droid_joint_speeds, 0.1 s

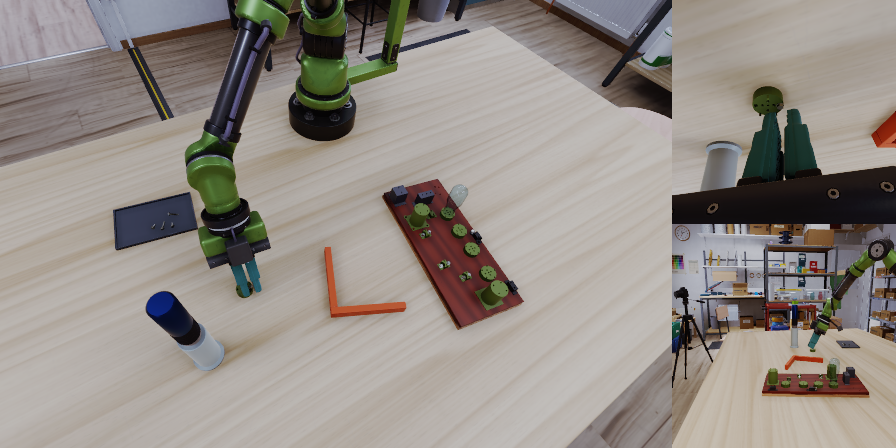R joints 38 37 -18 103 45 40 -99, 355 -347 35, 41 -5 -91, 11 99 0, 9. Camera 622 -380 588, -45 34 -83, 52 85 7

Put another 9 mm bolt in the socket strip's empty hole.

[0.11, 0.02, 0.10, 0.02, 0.11, 0.00, -0.14, 0.90]
